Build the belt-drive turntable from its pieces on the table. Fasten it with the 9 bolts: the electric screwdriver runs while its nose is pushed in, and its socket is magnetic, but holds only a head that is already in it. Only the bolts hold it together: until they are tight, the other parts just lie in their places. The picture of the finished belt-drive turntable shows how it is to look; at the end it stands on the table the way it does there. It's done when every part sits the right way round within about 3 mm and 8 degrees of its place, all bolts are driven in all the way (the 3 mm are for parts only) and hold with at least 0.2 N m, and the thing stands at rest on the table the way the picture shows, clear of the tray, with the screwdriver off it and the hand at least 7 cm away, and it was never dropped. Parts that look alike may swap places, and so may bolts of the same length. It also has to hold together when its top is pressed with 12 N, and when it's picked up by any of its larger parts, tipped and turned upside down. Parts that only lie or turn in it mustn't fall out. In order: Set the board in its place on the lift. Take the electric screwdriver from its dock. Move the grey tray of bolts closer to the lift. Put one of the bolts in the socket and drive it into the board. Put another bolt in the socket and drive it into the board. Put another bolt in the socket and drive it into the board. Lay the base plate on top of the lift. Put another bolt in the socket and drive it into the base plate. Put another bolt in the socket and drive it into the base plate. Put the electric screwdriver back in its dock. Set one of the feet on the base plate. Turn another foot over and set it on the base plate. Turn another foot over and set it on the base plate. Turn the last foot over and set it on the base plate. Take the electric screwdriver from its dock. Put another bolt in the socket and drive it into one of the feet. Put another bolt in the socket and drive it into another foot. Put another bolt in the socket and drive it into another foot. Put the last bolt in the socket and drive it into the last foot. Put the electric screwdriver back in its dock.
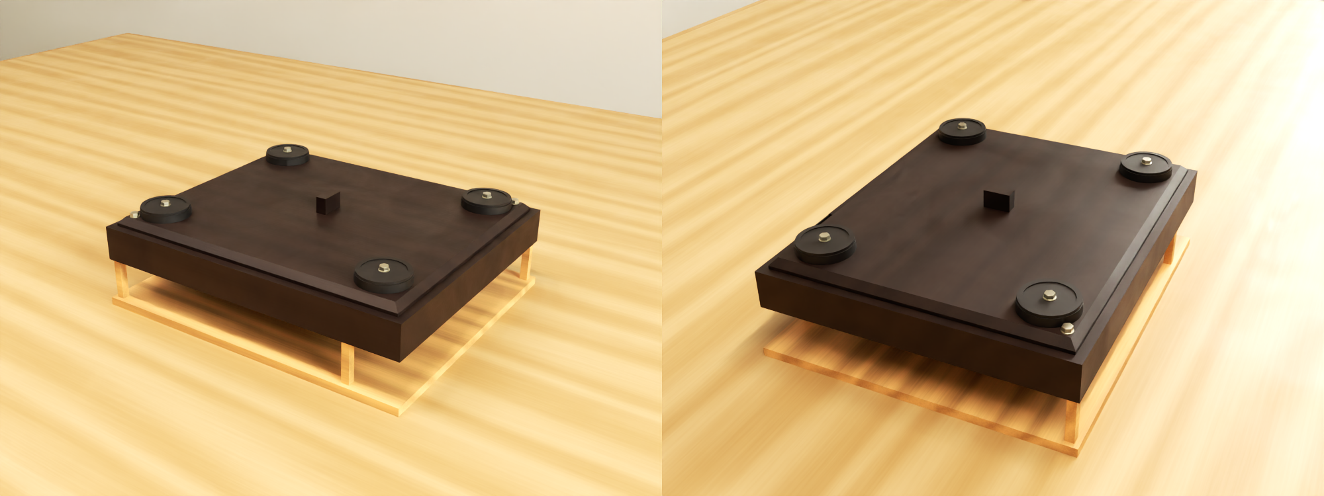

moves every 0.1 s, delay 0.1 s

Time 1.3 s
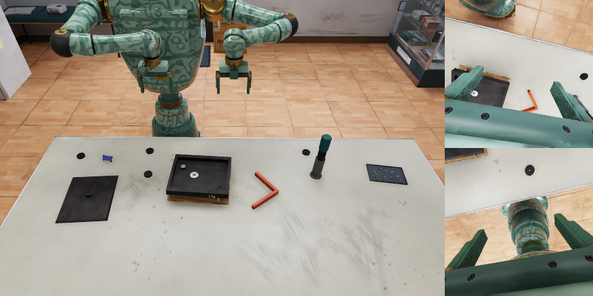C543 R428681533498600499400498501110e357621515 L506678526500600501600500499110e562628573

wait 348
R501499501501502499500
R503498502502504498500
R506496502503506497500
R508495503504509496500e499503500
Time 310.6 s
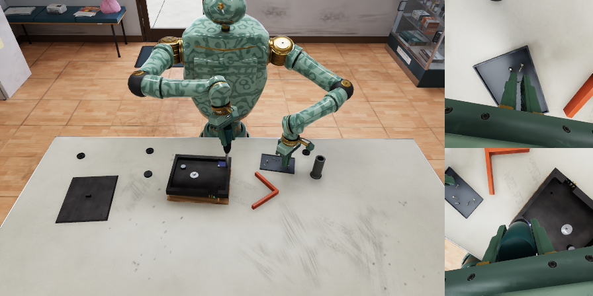C543 R501702476518596480431498428037e421653502 L562743486501600500430501429008e619679530

hold
hold
hold
hold
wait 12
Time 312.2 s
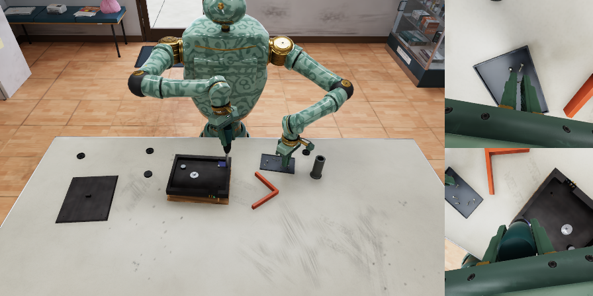C543 R501702476518596480431498428037e421653502 L562743486501600500430501429008e619679530

hold
hold
hold
hold
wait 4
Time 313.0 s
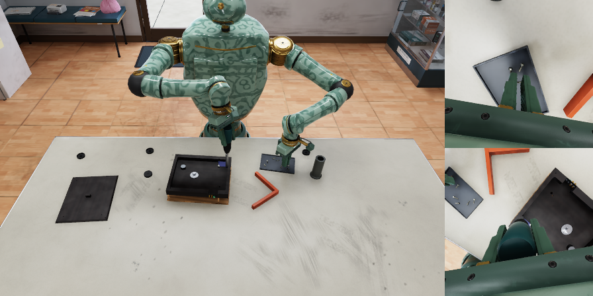C543 R501702476518596480431498428037e421653502 L562743486501600500430501429008e619679530

hold
L500501499
L501502499
L501503499500501500500
L502503499500502500500
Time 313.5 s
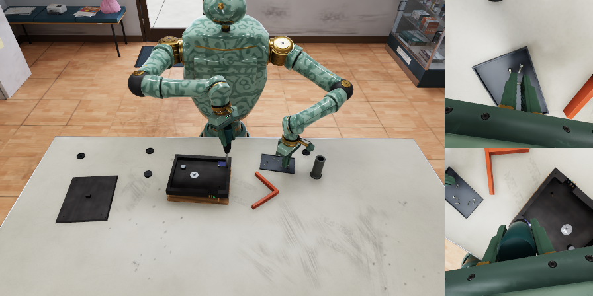C543 R501702476518596480431498428037e421653502 L563743486501600500430501429008e619679530

L502504499
L502504498500501500500
L502504498
L501504499500501500500
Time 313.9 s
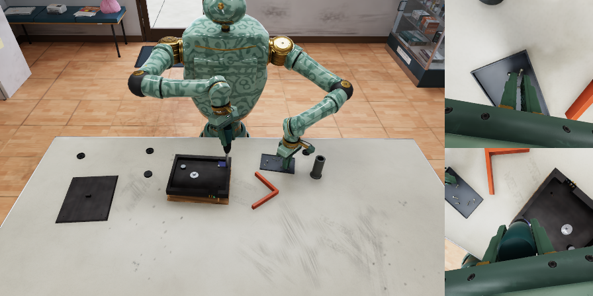C543 R501702476518596480431498428037e421653502 L563745485501600500428501431008e619680530

L501505500
L500505500
L500504500
L500503500
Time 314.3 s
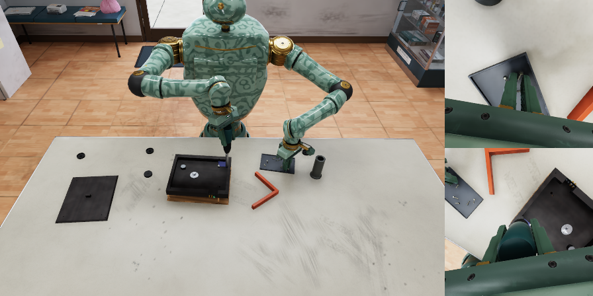C543 R501702476518596480431498428037e421653502 L564747485501600500427501431008e618680531

L500500500
hold
hold
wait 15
L500500500500500500492
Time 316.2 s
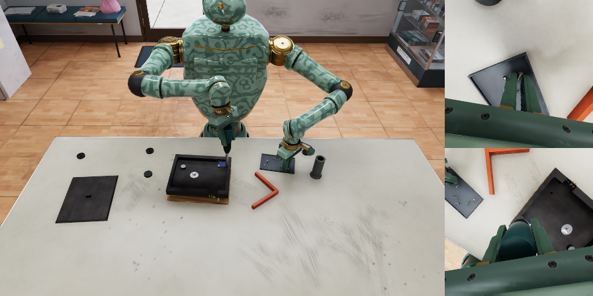C543 R501702476518596480431498428037e421653502 L564747485501600500427501431008e618680531

hold
L500500501
hold
hold
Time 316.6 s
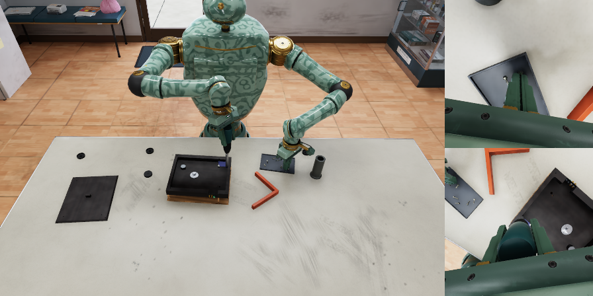C543 R501702476518596480431498428037e421653502 L564747485501600500427501431001e618680531

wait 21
L500499500
L500494500
L499488500500501500500
L496479499500504501500
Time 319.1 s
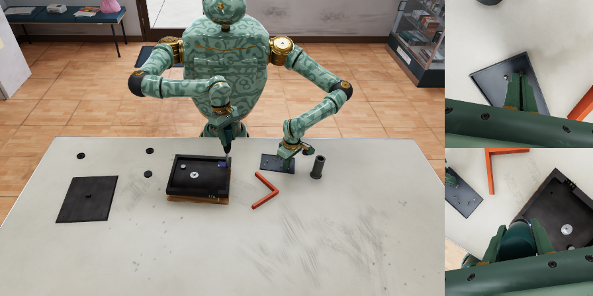C543 R501702476518596480431498428037e421653502 L564746485501600500427501431002e619680531

L491472497500509502500
L483476494501518505500
L476485491501527508500
L473491490499531509500
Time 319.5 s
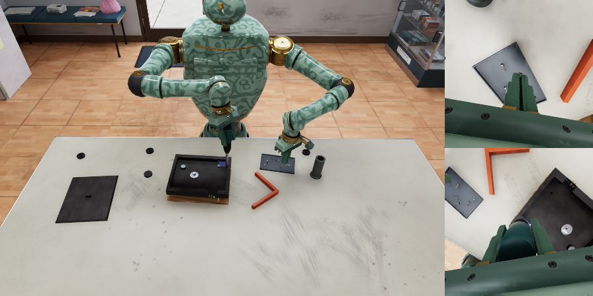C543 R501702476518596480431498428037e421653502 L559736484497600500418498443002e618676528

R500506501 L473493490498532509500
R500505501 L473494490497531510500
L472494490496531510500
L471493490494531510500
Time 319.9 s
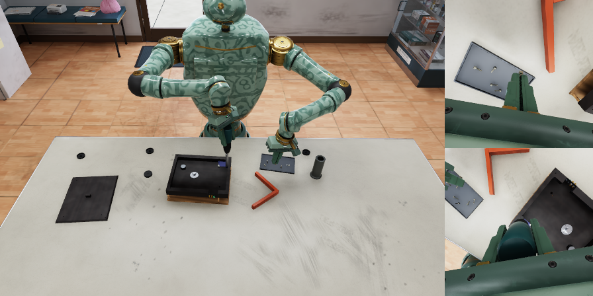C543 R501702476518596480431498428037e420653502 L548733479484599503402485487002e613676523

L470492490494531511500
L471492490493530511500
L472493490492530511500
L473494490491529511500
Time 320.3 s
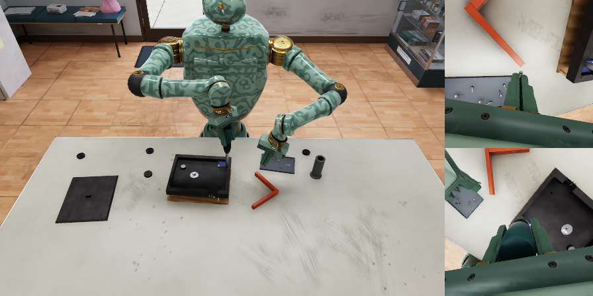C543 R501702476518596480431498428037e420653502 L535730475471596505411471534002e607676517

L472493490490529511500
L471492491488529511500
L471492491488528511500
L472492491487528512500
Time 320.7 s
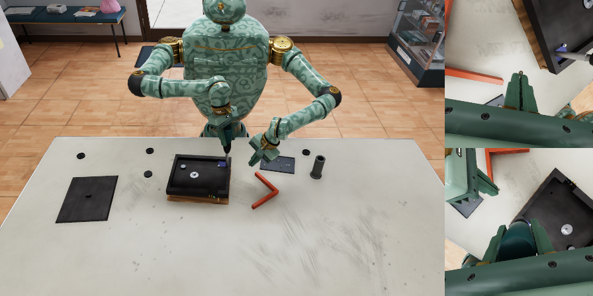C543 R501702476518596481431498428037e420653502 L523727471458591507440467573002e601677513

L472492490486527512500
L473493490485527512500
L474494490485526512500
L475495490485524511500
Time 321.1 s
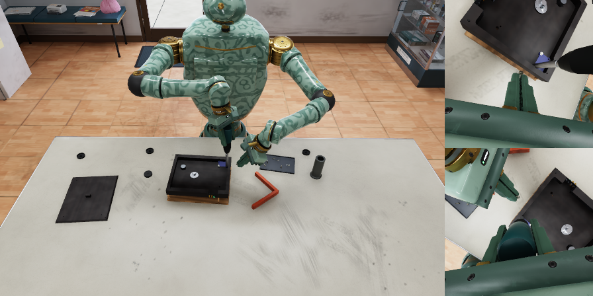C543 R501702476518596480431498428037e420653502 L510724467446584510482477596002e593678509

L478498491485521510500
L484504494489515508500
L490509497493509505500
L495512498496504503500
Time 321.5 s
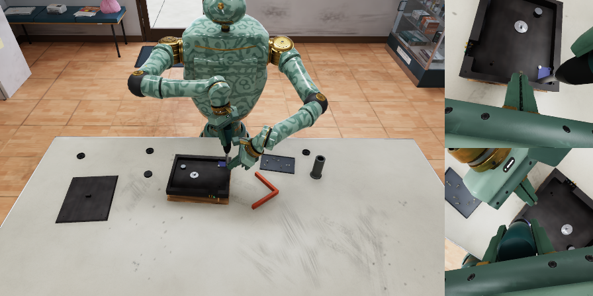C543 R501702476518596481431498428037e420653502 L501723463438577512514496599002e586681507

L498513499498502501500
L499512500
L500511500
L501510500
